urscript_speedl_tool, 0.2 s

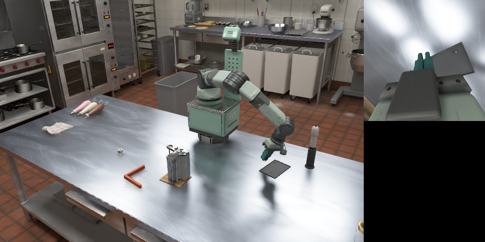R 398 890 1391, -36 91 21, 89 27 37, 6. Camera 947, -2 43 90, 100 4 0

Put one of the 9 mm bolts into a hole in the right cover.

speedl(in_tool([0.014, -0.062, -0.001, 0.18, 0.04, 0.69]), a=5)
rq_move(255)
